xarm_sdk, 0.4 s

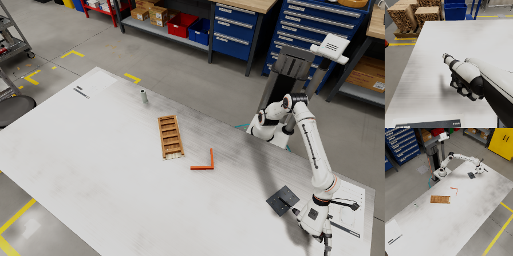R 660 443 784, -7 55 -83, 91 -30 -28, 0, tips 92 135 113, 31 57 93, 8 52 84, -17 52 75, -40 60 91. Base. Camera 1151 50 1847, -54 -32 -78, -51 86 0
arm.set_servo_cartesian([660.2, 442.6, 784.0, -161.4, -28.6, 62.7])
arm.set_gripper_position(0)
arm.move_thumb(92.1, 135.5, 113.2)
arm.move_index(31.4, 57.0, 93.1)
arm.move_middle(7.5, 52.0, 84.5)
arm.move_ring(-16.5, 51.8, 75.0)
arm.move_little(-40.4, 60.0, 91.5)
base.move(0.0, 0.0, 0.0)

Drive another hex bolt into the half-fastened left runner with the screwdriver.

arm.set_servo_cartesian([660.8, 438.4, 801.9, -161.9, -28.4, 62.7])
arm.move_thumb(91.0, 136.3, 112.9)
arm.move_index(31.6, 59.7, 89.5)
arm.move_middle(7.5, 55.2, 80.4)
arm.move_ring(-16.6, 52.8, 73.4)
arm.move_little(-40.6, 60.9, 90.8)
base.move(0.1, 0.0, 0.0)
